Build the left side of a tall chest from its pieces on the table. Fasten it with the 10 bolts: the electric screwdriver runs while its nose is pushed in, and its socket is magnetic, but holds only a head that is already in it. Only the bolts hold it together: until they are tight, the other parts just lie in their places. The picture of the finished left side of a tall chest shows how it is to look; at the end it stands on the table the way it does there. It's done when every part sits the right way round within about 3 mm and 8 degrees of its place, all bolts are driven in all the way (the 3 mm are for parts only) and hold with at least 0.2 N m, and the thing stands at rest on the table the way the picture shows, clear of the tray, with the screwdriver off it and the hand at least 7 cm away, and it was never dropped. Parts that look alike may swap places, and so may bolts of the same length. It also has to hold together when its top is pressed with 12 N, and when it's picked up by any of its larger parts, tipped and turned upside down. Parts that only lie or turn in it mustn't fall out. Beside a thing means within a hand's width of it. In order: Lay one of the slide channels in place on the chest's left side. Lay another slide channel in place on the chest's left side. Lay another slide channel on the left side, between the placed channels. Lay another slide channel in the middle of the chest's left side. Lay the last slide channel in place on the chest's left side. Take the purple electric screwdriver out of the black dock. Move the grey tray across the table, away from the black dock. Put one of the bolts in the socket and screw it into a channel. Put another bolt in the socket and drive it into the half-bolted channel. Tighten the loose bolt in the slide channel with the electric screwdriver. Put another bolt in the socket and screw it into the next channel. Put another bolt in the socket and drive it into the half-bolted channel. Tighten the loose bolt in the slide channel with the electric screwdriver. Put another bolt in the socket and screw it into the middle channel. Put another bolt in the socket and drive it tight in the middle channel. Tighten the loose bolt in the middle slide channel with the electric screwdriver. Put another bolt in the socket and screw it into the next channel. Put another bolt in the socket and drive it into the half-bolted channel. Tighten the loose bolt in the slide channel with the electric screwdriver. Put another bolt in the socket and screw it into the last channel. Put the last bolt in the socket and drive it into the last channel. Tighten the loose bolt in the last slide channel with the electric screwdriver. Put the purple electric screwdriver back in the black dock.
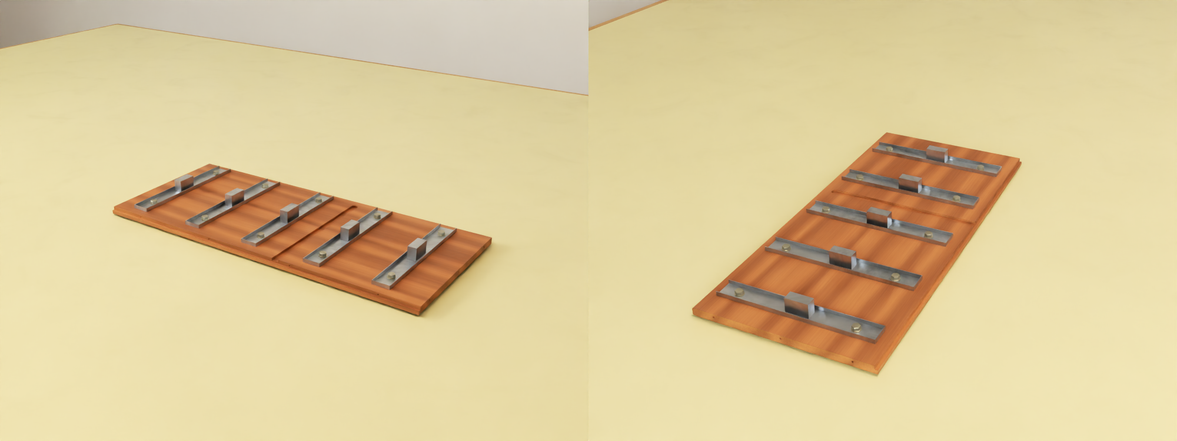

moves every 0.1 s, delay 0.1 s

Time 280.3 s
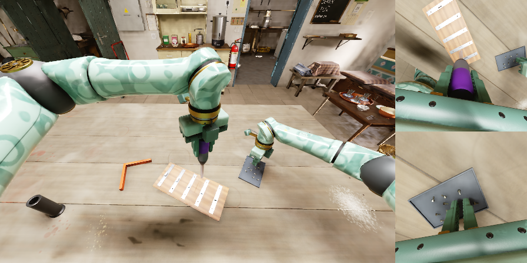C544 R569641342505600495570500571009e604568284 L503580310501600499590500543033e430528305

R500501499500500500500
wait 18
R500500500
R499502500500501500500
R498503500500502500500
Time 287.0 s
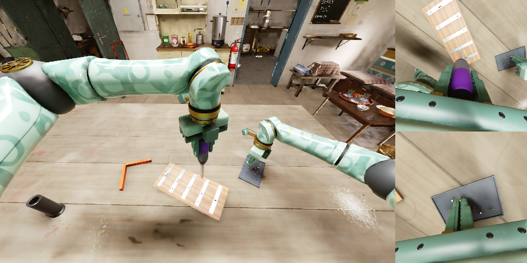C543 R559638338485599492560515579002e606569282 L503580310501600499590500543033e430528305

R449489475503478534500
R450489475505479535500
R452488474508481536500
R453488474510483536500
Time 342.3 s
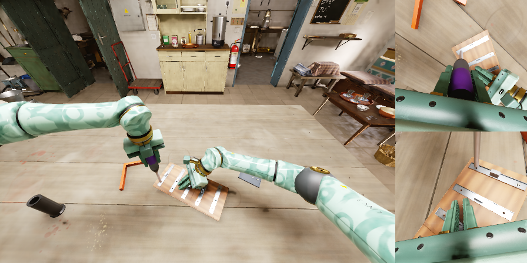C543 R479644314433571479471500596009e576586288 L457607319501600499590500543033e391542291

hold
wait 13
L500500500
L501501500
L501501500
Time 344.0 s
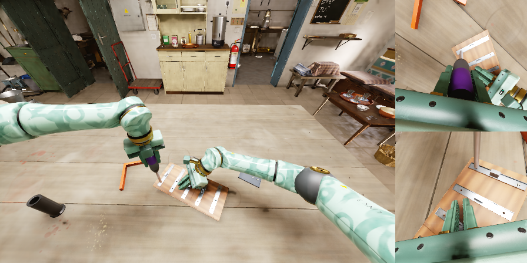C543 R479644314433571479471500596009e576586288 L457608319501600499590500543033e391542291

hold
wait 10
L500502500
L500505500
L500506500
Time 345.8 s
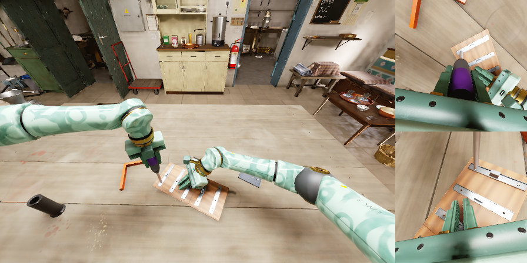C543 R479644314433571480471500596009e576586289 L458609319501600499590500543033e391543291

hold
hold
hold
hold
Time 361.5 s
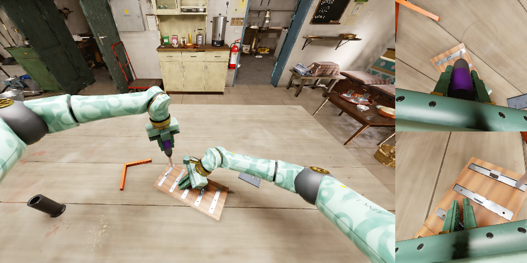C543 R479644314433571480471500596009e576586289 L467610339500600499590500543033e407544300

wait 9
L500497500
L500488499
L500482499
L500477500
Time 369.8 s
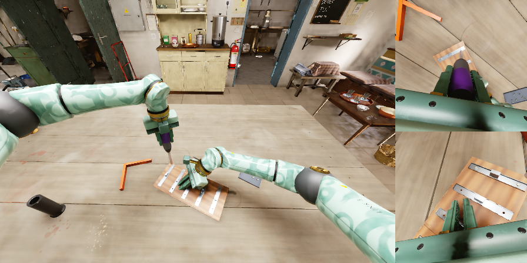C544 R479644314433572479471501596009e576586288 L467601338501600499590500543033e406539299

R511484501491511495500 L519481484
R519486503484520491500 L526480478
R524490505480526487500 L531481475
R527494506478530486500 L533483472
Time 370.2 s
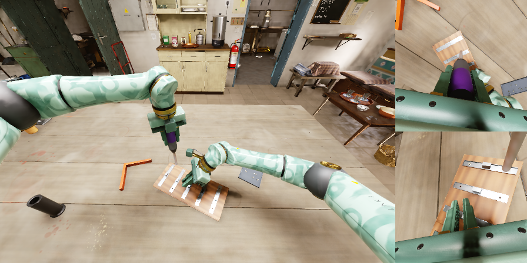C543 R485638315437575481494519598009e580582290 L476593331501600499590500543033e409535300

R528497506477532486500 L534483472
R529499506478533486500 L535483472e524496507
R529500506479533486500 L535483473
R530501506480534486500 L533483474
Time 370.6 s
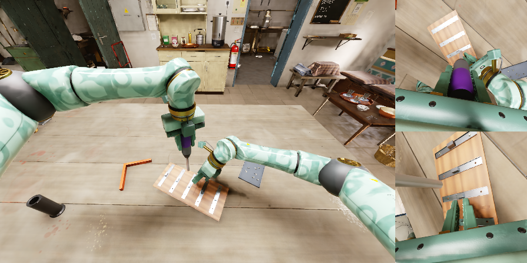C543 R497637317445582483544545578009e588577289 L491586320500600499590500543033e418531303

R531500507481535487500 L529483476
R530501506481536487500 L521488481
R529500506482536488500 L514493489
R529500507484537488500 L506496495
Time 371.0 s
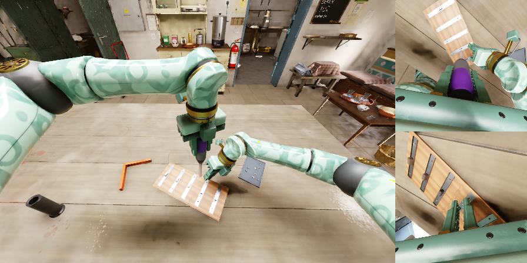C543 R510637320453587486582549530009e594575288 L502580311500600499590500543033e429528305

R530500507485538488500
R530500506485538488500 L500499499
R529500506486538489500
R530500506488539489500
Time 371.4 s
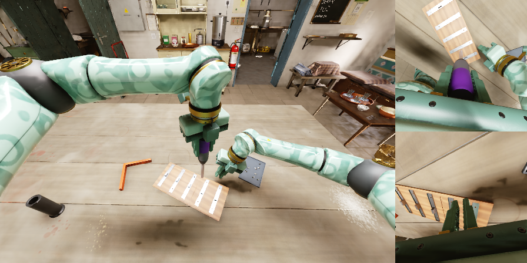C543 R523637323462592490589534471009e599573285 L503580310501600499590500543033e430528305

R530500506489539490500
R530500505490539490500
R530500505490540491500
R530500505491540491500
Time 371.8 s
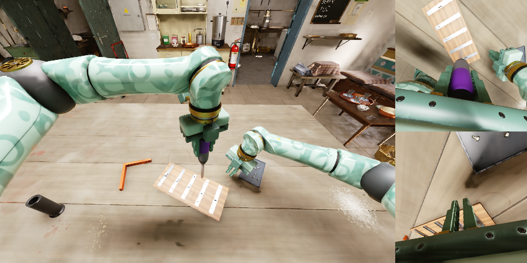C543 R536637325471596494560514421009e604571282 L503580310501600499590500543033e430528305

R530500506493540491500
R529499506494540492500
R529499506495540492500
R529499506496539493500
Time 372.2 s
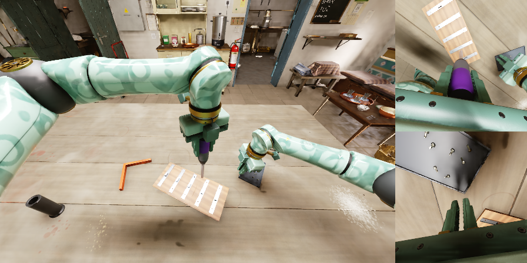C543 R549637328481598499506500400009e608571279 L503580310501600499590500543033e430528305

R528499506497539493500
R528499506498538494500
R526502505499535494500
R519508504500526496500
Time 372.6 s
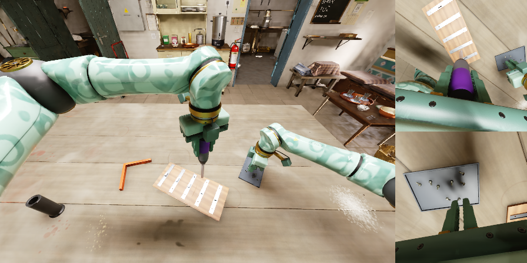C543 R560637331491600503451498413009e611571276 L503580310501600499590500543033e430528305

R511512502500517497500
R505512501
R501508500
hold
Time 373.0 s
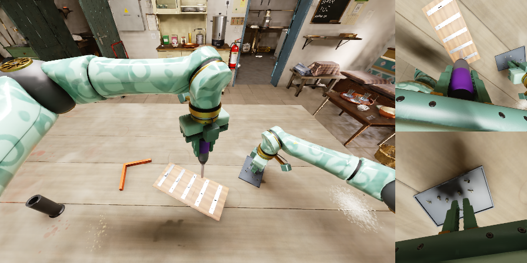C544 R565641332495600504433500425009e611573275 L503580310501600499590500543033e430528305

hold
hold
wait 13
R500501499
R501502499
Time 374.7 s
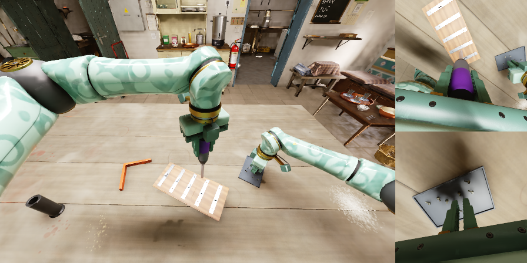C543 R565642332495600504434500425009e611574275 L503580310501600499590500543033e430528305

R501503499
R502504498
R501505498
R501504499
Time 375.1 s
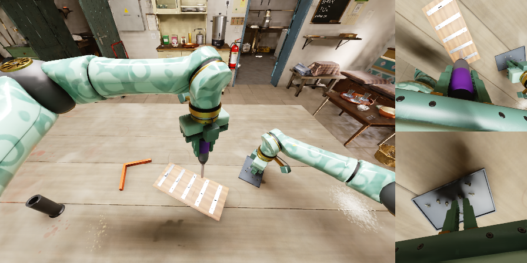C544 R565644331495600504434500425009e611574274 L503580310501600499590500543033e430528305

R500504499
R500504499
R500504499
R500504500
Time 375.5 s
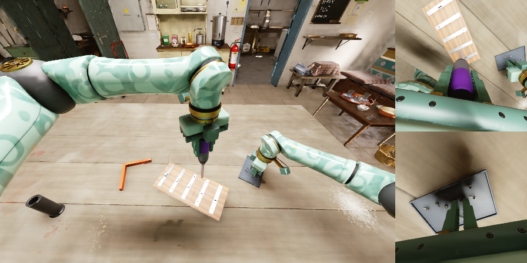C543 R565646331495600504434500425009e611575274 L503580310501600499590500543033e430528305

hold
R500499499
hold
hold
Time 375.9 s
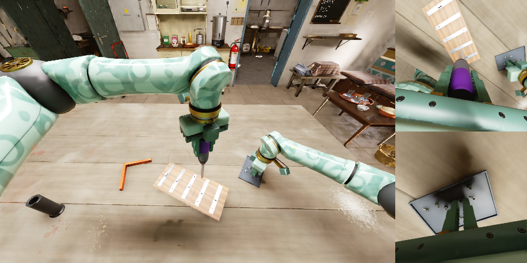C544 R565646331495600504434500425009e611575274 L503580310501600499590500543033e430528305

hold
hold
R500500500
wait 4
R500499499500500500497
hold
R500500500500501500497
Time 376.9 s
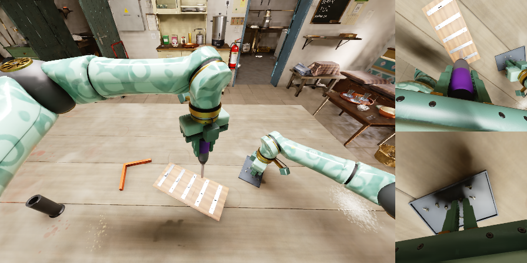C543 R565646331495600504434500425002e611575274 L503580310501600499590500543033e430528305

hold
hold
R500499499500500500509
hold
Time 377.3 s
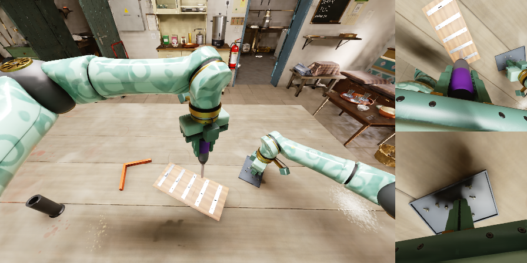C543 R566646331495600504433500426002e611576274 L503580310501600499590500543033e430528305

hold
hold
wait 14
R499499500500500500505
R499495500
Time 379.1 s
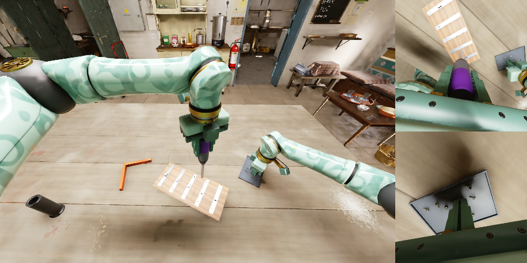C543 R565646331495600504433500426002e611575274 L503580310501600499590500543033e430528305

R499489499500499500500
R498484499501494502500
R495482498500488503505
R489484496500477506500
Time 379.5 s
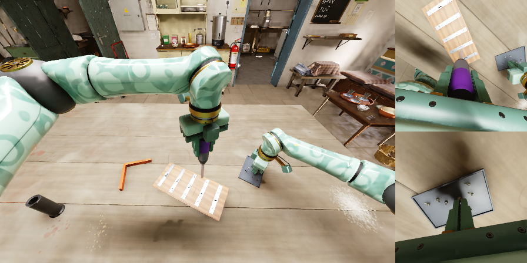C543 R565641331493600505438499422002e612574274 L503580310501600499590500543033e430528305

R483489493501467509500
R480493492503461512500
R479495492504459513500
R479496492506459513500
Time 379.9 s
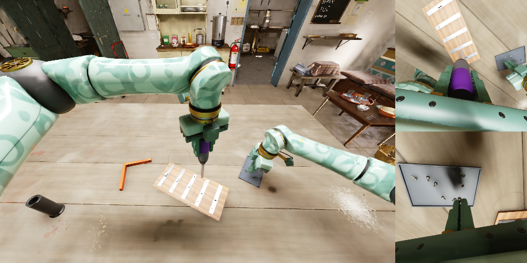C543 R558637328479598500483496402002e614571274 L503580310501600499590500543033e430528305

R479496493509459514500
R479495493511459515500
R478494493512460515500
R478495492514461515500
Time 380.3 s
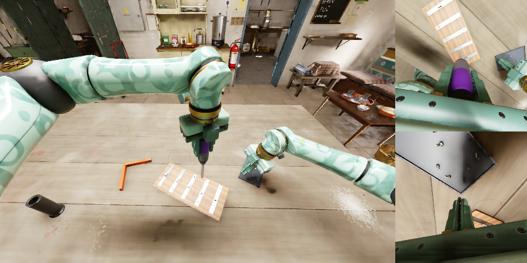C543 R549635326461592494542512410002e614572273 L503580310501600499590500543033e430528305

R479496492516462516500
R480495492517463516500
R480494493519464517500
R480494493521465517500
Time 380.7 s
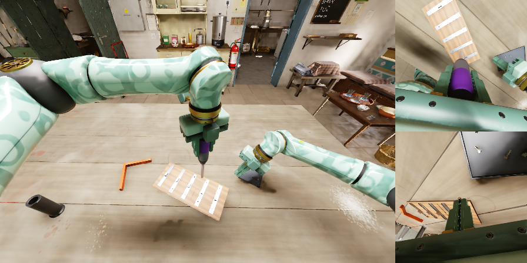C543 R540634323446583488576543451002e613574273 L503580310501600499590500543033e430528305

R480495493522466518500
R479494493524468519500
R479494492525469519500
R479494492527471519500
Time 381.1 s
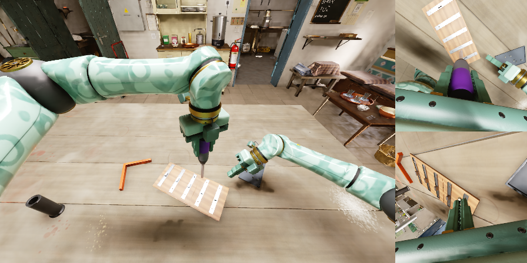C544 R531632320432571484571570508002e612577272 L503580310501600499590500543033e430528305

R480494492528472519500
R480494492530474520500
R480494492531475521500
R481494493532477521500
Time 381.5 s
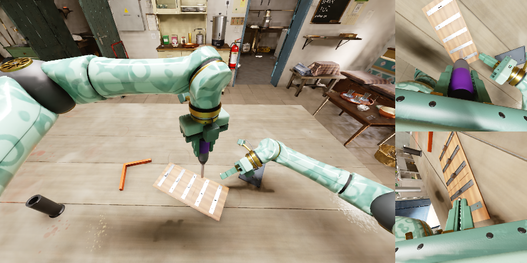C543 R523629317420557481536570561002e609582270 L503580310501600499590500543033e430528305

R481493493532478521500
R481493492533480521500
R480493492534483521500
R481493493531486519500
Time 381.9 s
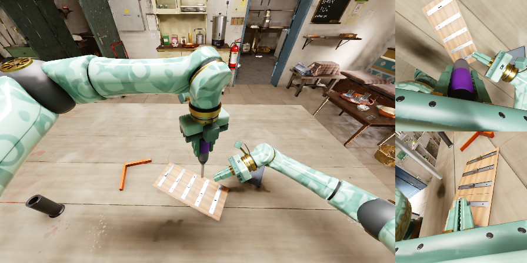C544 R514626314412541478493537593002e605589269 L503580310501600499590500543033e430528305

R482493494526489516500
R482493495517493510500
R483494495508497505500
R487494496
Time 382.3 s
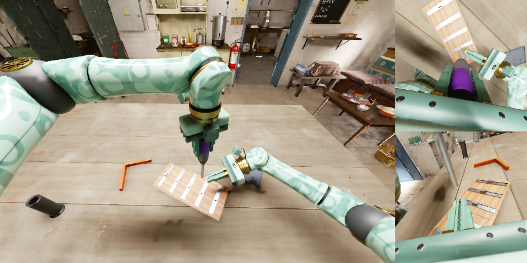C544 R506623312408530476476502597002e601594267 L503580310501600499590500543033e430528305

R492496497
hold
R499498499
hold
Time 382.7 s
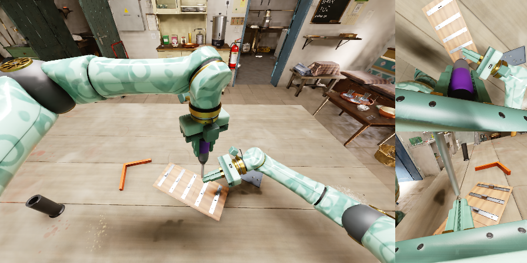C543 R504622311407530477476502597002e599595268 L503580310501600499590500543033e430528305

hold
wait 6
R499499499
R498497498
R497496498
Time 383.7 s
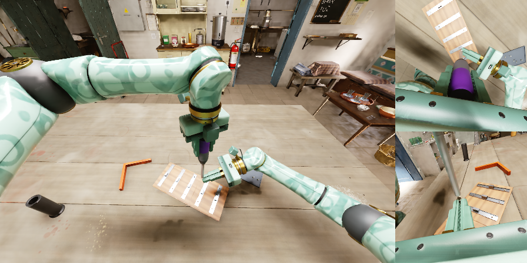C543 R503622311407530477476502597002e599595268 L503580310501600499590500543033e430528305

R498496499
R499495499
R500494499
R501494499
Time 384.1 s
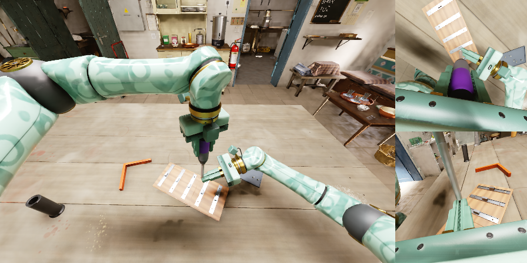C544 R503620311407530477476502597002e599594268 L503580310501600499590500543033e430528305

R500493499
R499493500500499505500
R499494500498499513500
R498496499496500518500
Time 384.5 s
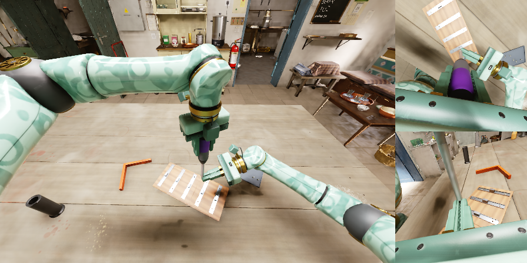C543 R503619311407526476475501597002e600594268 L503579310501600499590500543033e430527305

R498496499495500520505
R499496499496500516500
hold
R500498499
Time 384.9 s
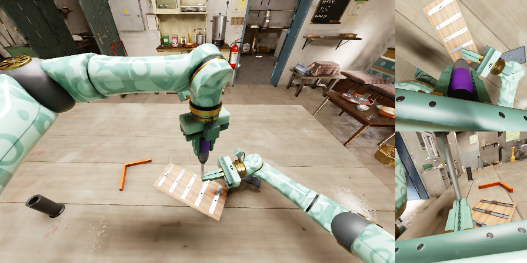C544 R502618311403503475475501597001e594600265 L503579310500600499590500543033e431527304

hold
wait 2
R500499499
R499501499
R499503499
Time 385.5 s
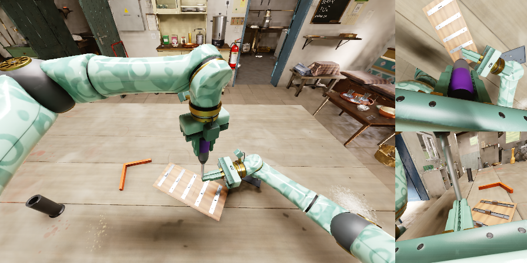C543 R503618311403502475475501597001e594600265 L503579310501600499590500543033e430527304

R499504499
R499504499
R500503499500500500500
hold
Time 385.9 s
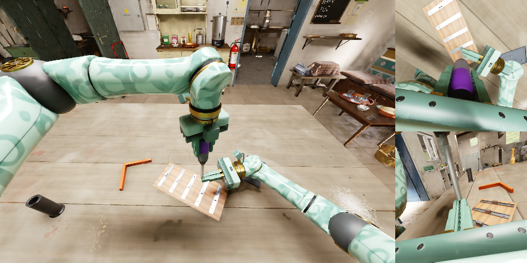C543 R502620310403501475475501597001e593601265 L503580310500600499590501543033e430528305

R500501499
hold
hold
hold
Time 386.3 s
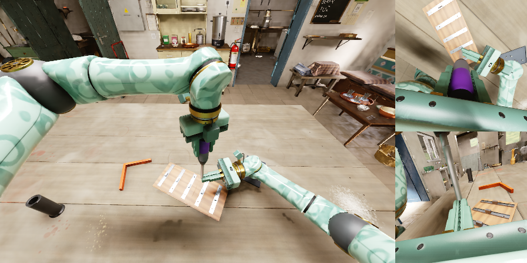C543 R502620310403501475475501597001e593601265 L503580310500600499590500543033e430528305

hold
hold
hold
hold
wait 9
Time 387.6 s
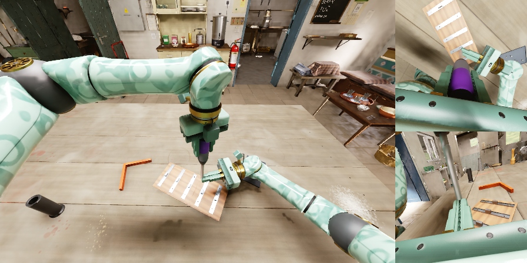C543 R502620310403501475475501597001e593601265 L503580310500600498590501543033e430528305

hold
R500501499500500500514
R500501499500500499508
hold
R502499501 L499497500
R506500501 L499495500
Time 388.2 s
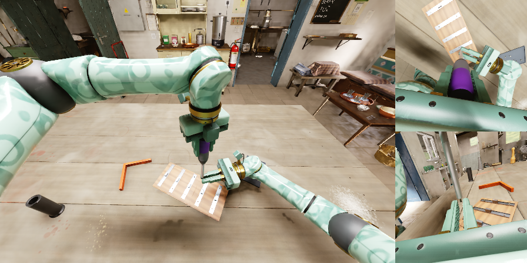C543 R502620310403502475475501597009e593601265 L503580310501600499590500543033e430528305

R508503502501500497500 L495497504
R508507503502500492500 L490502510
R500511502505499484500 L483511516
R489517501507498475500 L478520521
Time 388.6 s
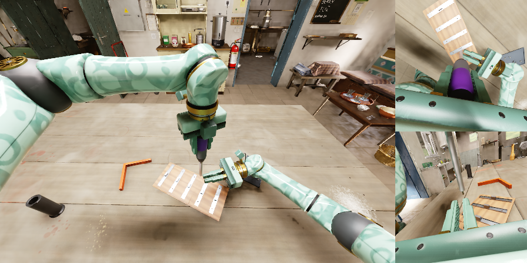C543 R505622311403507475475501597009e595599265 L501580313501600499590500543033e428527304

R482521499509498469500 L474524524
R481523498510498466500 L473525525
R484524499509498469500 L474524524
R489525500507499474500 L475524523
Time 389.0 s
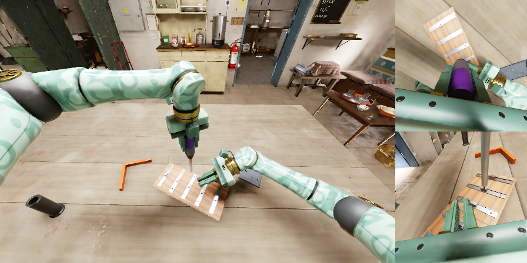C544 R499630311416549476472500596009e596592274 L490590323501600499590500543033e420533304

R494523500505499482500 L479522520
R497519500503499491500 L485519514
R499515499501500497500 L492514508
R500511499 L497509503
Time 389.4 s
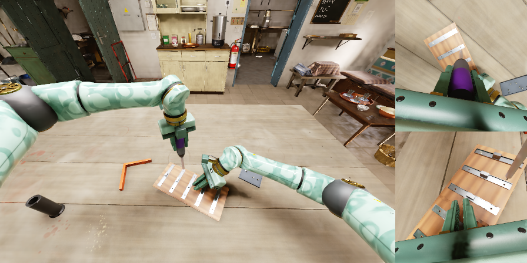C544 R495640311433571479471501596009e590588281 L482600331501600499590500543033e415538303

R500508500
R500506500 L500500499
R500506499
R500507499500500499500
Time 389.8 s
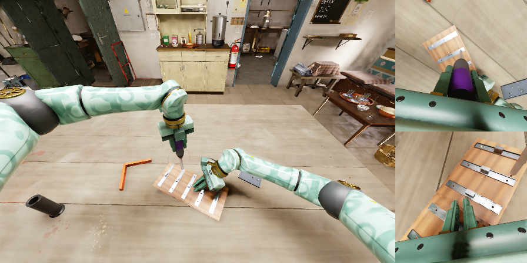C543 R495643312433571479471501596009e589590281 L481603332501600499590500543033e415539303

hold
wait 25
L500500500
L500502500
L500504500
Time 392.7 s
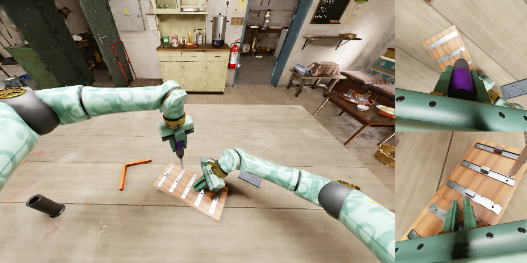C543 R495643312433571479471501596009e589590281 L481603332501600499590500543033e415540303

L500506500
L499505500
L499503500
L500501500
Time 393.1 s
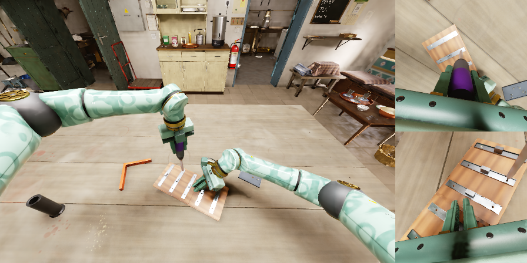C543 R495643312433571479471501596009e589590281 L481605332501600499590500543033e415541303

L500502500
L500502500
L500502501
L500501501
